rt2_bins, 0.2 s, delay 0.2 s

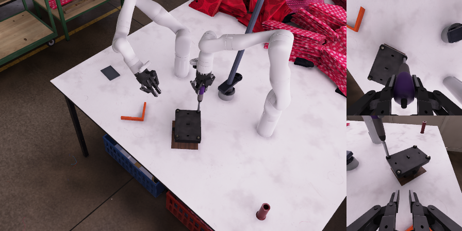R 419 -192 200, -13 73 -67, 98 17 0, 21. L 296 17 286, 0 0 -100, -93 36 0, 34. Camera 1298 722 1573, -47 -42 -78, -69 72 3

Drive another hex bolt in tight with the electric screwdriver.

0 128 128 128 128 128 128 192 128 127 128 128 128 126 195
